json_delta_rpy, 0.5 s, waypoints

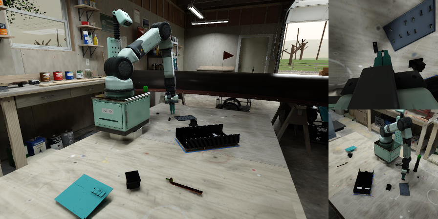R 149 366 60, 8 5 -100, 91 40 9, 6. Camera 613 -800 418, -40 88 -26, 91 42 1

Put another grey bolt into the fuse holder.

{"arm": {"position": {"x": -11.5, "y": -32.8, "z": -1.3}, "rotation": {"roll": 17.3, "pitch": 12.6, "yaw": -2.6}, "grip": 0.00}}
